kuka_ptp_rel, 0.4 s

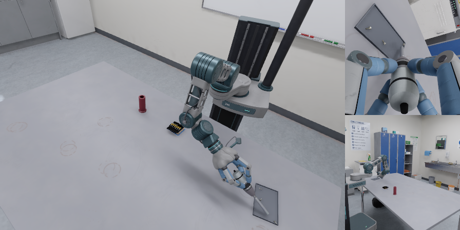R joints 27 -14 55 118 -62 -4 -11, 599 139 87, 32 84 -45, 93 -19 31, 28, tips 0 -24 155, 24 0 155, 0 23 155, -24 0 155. Torso joints 574. Base. Camera 1090 -16 785, -70 -24 -67, -39 92 7

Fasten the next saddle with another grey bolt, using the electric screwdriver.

PTP_REL {A1 -0.59, A2 0.04, A3 0.41, A4 -0.54, A5 0.09, A6 -0.42, A7 0.37}
GRIP(12.7)
